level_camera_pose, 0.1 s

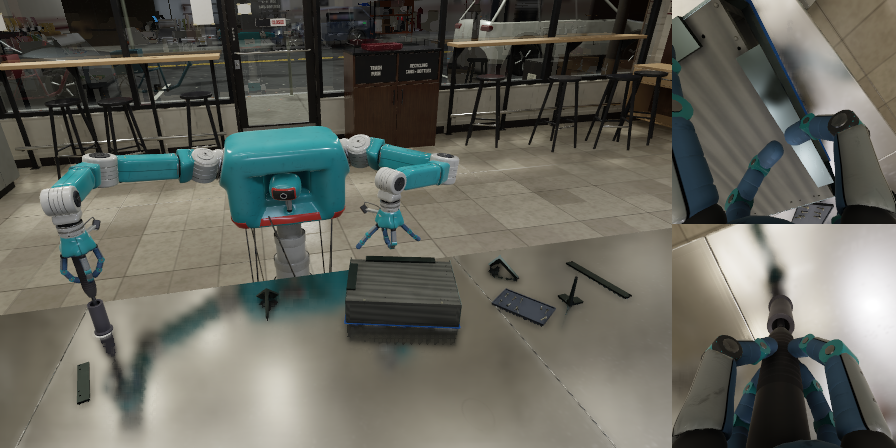R -668 615 962, 2 100 0, 62 -1 -78, 23, tips 0 -17 122, 14 0 122, 0 19 122, -23 0 122. L 144 665 1169, 0 100 0, -21 0 98, 7, tips 0 10 111, 96 0 108, 0 -10 111, -95 0 110. Base. Camera 793, -1 45 89, 100 3 0
R333654491502600500562499422023t500500500i500500500m500500500r500500500 L536666542500600500479500598007t500500500i500500500m500500500r500500500 B500500500

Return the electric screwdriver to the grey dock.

R333658490502600500562499422008t498521487i484505491m491464472r538506470 Lr498500498
